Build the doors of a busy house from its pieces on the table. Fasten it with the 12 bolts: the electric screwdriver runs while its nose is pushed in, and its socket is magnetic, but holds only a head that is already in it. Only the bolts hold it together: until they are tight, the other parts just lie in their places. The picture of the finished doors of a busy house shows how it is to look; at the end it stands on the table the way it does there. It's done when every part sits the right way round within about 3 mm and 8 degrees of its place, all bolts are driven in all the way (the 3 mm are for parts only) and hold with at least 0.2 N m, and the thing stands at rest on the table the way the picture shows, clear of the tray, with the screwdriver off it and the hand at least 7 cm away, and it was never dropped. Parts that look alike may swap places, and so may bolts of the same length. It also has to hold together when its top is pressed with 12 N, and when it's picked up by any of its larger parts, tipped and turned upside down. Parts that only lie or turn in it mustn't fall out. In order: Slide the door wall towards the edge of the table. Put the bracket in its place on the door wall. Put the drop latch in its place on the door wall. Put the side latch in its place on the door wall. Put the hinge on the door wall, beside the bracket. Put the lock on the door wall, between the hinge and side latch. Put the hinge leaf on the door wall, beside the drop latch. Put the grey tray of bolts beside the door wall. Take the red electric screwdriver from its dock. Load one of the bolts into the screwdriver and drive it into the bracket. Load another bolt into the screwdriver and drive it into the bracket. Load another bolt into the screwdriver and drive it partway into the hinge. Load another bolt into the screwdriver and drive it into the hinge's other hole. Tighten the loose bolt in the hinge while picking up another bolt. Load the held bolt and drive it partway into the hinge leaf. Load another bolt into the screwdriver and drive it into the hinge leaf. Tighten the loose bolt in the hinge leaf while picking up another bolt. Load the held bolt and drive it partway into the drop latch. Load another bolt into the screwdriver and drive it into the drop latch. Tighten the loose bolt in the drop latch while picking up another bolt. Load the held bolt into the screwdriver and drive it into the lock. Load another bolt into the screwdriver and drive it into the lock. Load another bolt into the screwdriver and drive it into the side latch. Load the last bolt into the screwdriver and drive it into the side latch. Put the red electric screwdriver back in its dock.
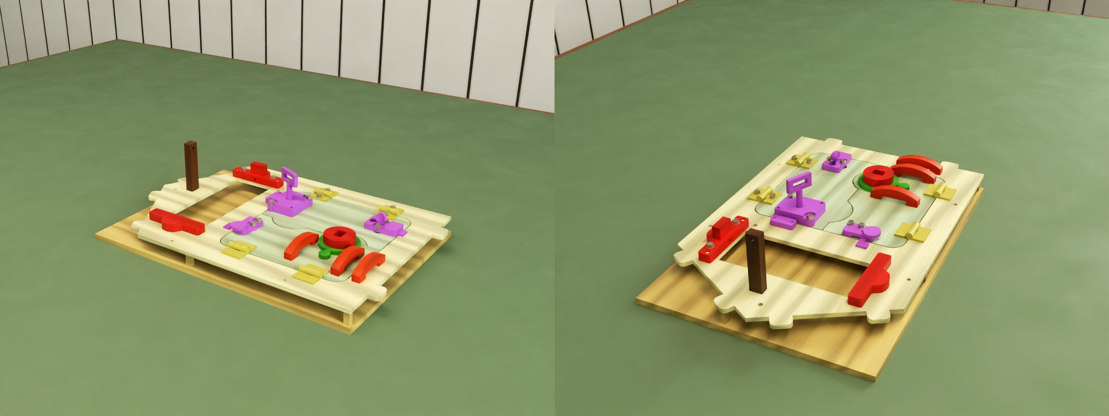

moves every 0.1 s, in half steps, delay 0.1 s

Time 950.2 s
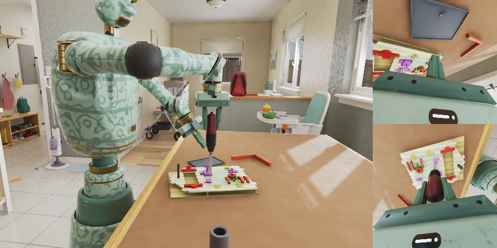C512 R524551462499600501401499489034e474495408 L523583510550585484572470563000e483549589

L499504527471422543500
L499504527475420541500e487514477
L501504526481418539500e500504478
L501502526487416538500e509496482
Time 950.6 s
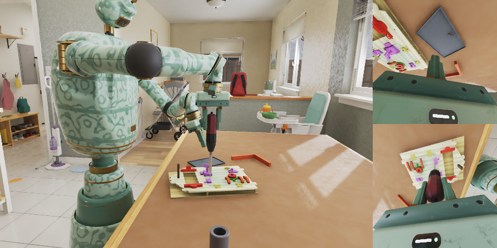C512 R524551462499600501401499489034e474495408 L523584516529595490529501596000e480552586

L499500527490414536500
L500502529495414535500
L500510529500420532500
L503518529501430526500
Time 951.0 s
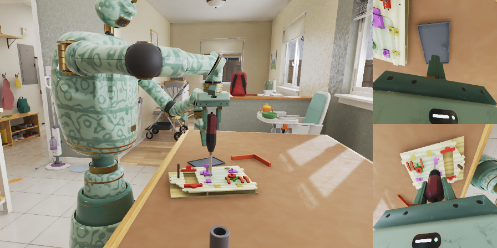C512 R524551462499600501401499489034e474495408 L523585521511599497475506597000e482551583

L506536530502452518500
L506552527502472511500
L503558519501488504500
L504552509500496500500
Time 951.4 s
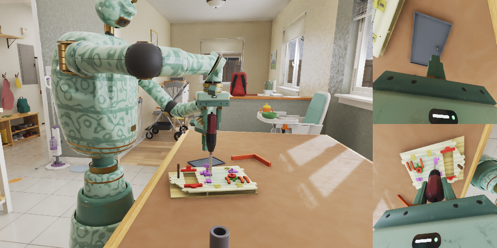C512 R524551462499600501401499489034e474495408 L524593527499600500446500584000e482551583

L501540504
L498526501
L498514501
hold
